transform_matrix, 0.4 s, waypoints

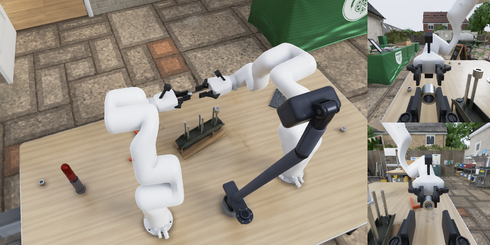R 532 -65 200, 0 100 0, 100 0 0, 42. L 532 27 201, 0 -100 0, -100 0 0, 23. Camera -383 346 1256, 57 -19 -80, -35 -94 -2
right matrix: 0.000 1.000 0.004 0.532 -0.003 -0.004 1.000 -0.065 1.000 0.000 0.003 0.200; gripper: 0.042
left matrix: 0.000 -1.000 0.000 0.532 0.002 0.000 -1.000 0.027 1.000 0.000 0.002 0.201; gripper: 0.023

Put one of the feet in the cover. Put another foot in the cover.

right matrix: 0.001 1.000 0.003 0.532 -0.003 -0.003 1.000 -0.025 1.000 -0.001 0.003 0.200
left matrix: -0.001 -1.000 0.002 0.532 0.001 -0.002 -1.000 0.028 1.000 -0.001 0.001 0.201; gripper: 0.000
